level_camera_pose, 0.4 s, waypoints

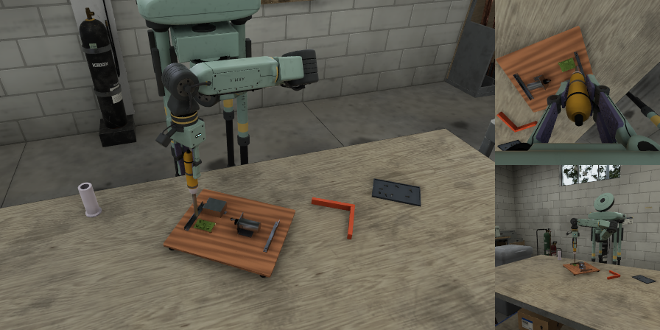R -158 568 780, -1 100 2, -77 -2 64, 29. Base. Camera 779, -1 58 81, 100 1 0
R461642445499600502423498564029 B500500500

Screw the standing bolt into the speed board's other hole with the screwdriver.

R462643444499600502423498564000
